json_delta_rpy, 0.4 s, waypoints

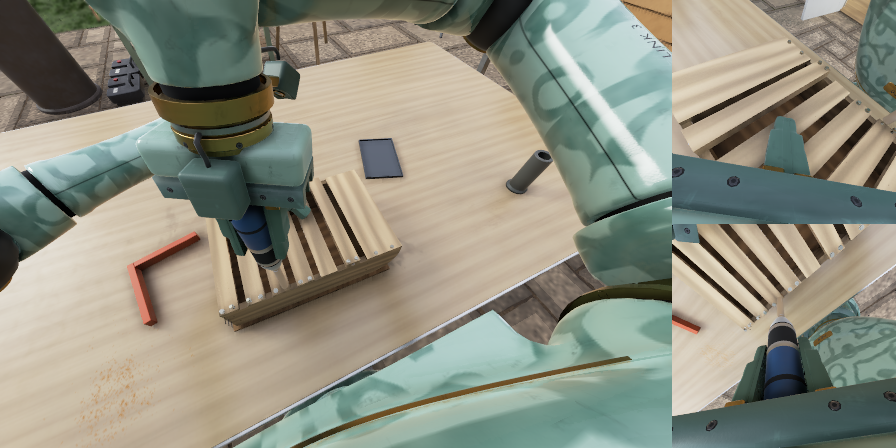R 338 -6 231, -18 10 -98, -49 -87 0, 32. L 460 -79 96, -63 -53 -57, -64 77 0, 0. Base. Head -24 57. Camera 194 -28 456, 50 -22 -84, -41 -91 0

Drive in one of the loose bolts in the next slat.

{"right": {"position": {"x": 0.8, "y": -0.3, "z": -1.5}, "rotation": {"roll": -0.2, "pitch": -0.1, "yaw": 0.0}, "grip": 0.20}, "left": {"position": {"x": 0.2, "y": 0.0, "z": -5.4}, "rotation": {"roll": 0.6, "pitch": -0.4, "yaw": 0.0}}, "base": {"forward": 0.0, "left": -0.1, "turn_left": 0.0}, "head": {"pan": 0.1, "tilt": 0.0}}
